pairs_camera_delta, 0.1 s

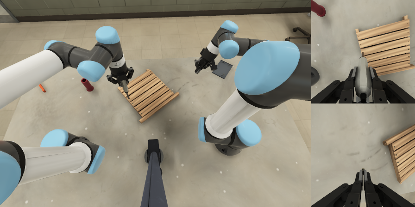R 265 -209 912, -31 54 78, -92 6 -40, 2. L -168 -112 762, 0 45 89, 90 -38 19, 27. Camera 844, 0 -45 -89

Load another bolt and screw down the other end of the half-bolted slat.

R: position x=-47 y=+19 z=-10 rotation rx=-8.0 ry=+1.8 rz=+10.3 grip=-2 | L: position x=-2 y=-1 z=+0 rotation rx=-0.1 ry=+0.3 rz=-0.2 grip=-10
